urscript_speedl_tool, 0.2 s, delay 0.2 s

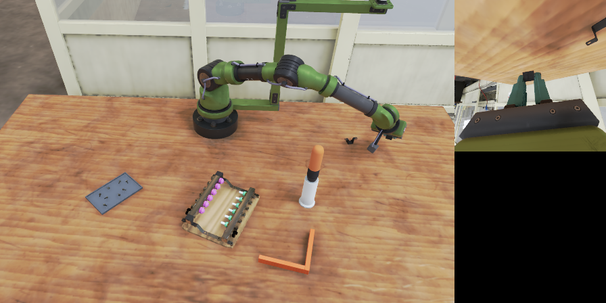R 555 813 979, 45 72 53, -82 9 57, 20. Camera 884, 0 68 74, 100 0 0

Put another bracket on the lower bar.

speedl(in_tool([0.122, 0.108, -0.162, 0.27, 0.52, -0.19]), a=5)
rq_move(229)
